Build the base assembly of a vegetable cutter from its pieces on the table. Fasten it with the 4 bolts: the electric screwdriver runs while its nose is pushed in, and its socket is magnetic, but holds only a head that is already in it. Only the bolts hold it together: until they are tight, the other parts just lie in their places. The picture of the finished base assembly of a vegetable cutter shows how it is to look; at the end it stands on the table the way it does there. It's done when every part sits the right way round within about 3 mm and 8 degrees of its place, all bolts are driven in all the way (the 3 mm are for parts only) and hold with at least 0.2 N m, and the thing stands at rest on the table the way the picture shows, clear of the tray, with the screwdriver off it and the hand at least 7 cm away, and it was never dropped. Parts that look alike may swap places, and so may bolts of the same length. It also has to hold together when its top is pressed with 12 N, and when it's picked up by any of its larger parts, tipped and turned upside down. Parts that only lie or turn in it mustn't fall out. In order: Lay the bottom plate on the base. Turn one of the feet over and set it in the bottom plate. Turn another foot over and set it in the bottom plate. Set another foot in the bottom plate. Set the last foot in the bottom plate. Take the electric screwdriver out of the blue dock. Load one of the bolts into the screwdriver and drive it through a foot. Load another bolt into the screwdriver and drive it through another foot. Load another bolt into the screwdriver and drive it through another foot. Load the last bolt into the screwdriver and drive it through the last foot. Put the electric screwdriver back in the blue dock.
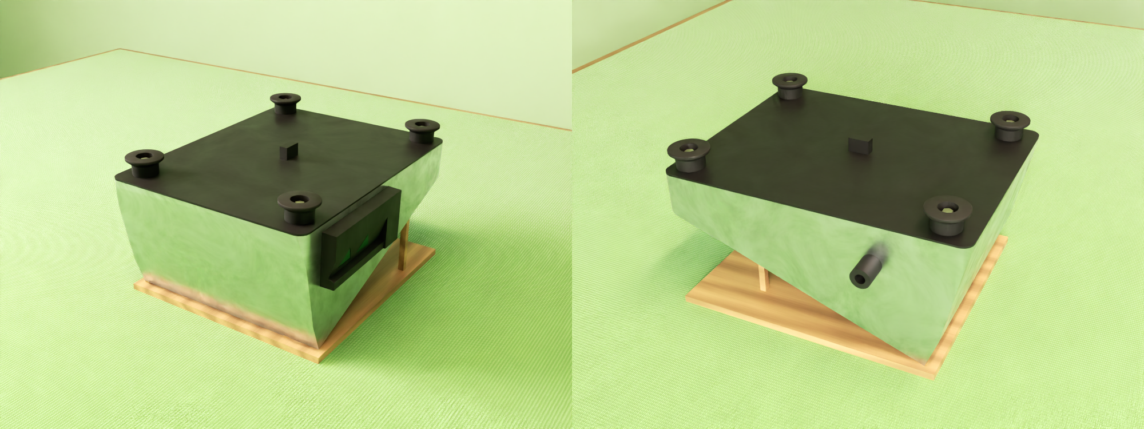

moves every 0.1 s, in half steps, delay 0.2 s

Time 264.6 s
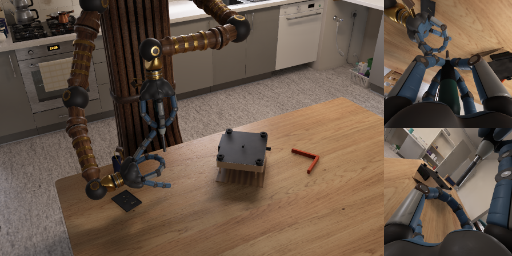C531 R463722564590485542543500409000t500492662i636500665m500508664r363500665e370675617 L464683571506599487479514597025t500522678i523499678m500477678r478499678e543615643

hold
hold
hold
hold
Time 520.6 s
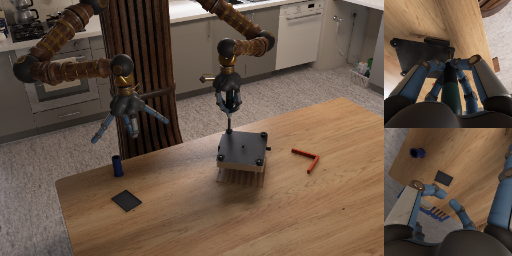C531 R434692567499600500542500409015t500482663i646500657m500517663r356500660e336634600 L534703633502600500436502577022t500520677i513492676m488479677r474512676e586656720

L498504506t504481489
L500504506t504481488
L500506506t504481488
L502506507t504481488
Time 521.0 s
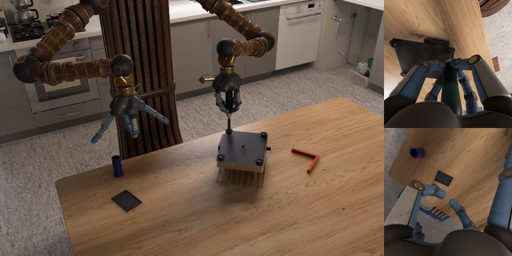C531 R434692567499600500542500409015t500482663i646500657m500517663r356500660e336634600 L534704633503600500436502577022t500520677i513492676m488479677r474512676e585656719

L503504505t504481488
Lt504481488
Lt504481488
Lt504481488
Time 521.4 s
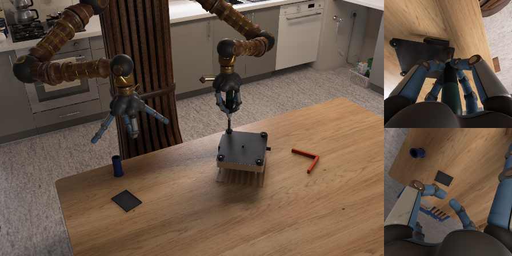C531 R434692567499600500542500409015t500482663i646500657m500517663r356500660e336634600 L534704633503600499436502577022t500520677i514492676m488479677r474512676e586656721

L501504504t504481488
Lt504481488e455558506
Lt504481489i471506480
L499508502t504481488
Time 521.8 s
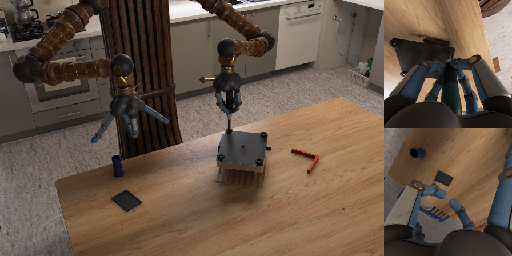C531 R434692567499600500542500409015t500482663i646500657m500517663r356500660e336634600 L534704633502600499436502577022t500520677i514492676m488479677r474512676e585656721

L498510499t504481489
Lt504481489m511538472
L499508502t504481489
L501510502t504481489
